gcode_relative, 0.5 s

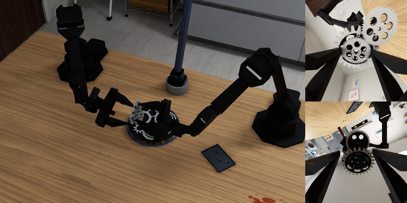R 376 -39 160, -1 100 -1, -92 0 38, 65. L 391 9 200, -1 -100 1, 44 -1 -90, 57. Camera 1323 502 1231, -66 -31 -68, -41 91 -1

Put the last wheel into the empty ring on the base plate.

T1 G91 G1 X-2.1 Y23.6 Z2.5 A-0.3 B-0.3 C-1.3 S64.7
T2 G91 G1 X0.0 Y0.0 Z0.0 A0.0 B0.0 C0.0 S52.3
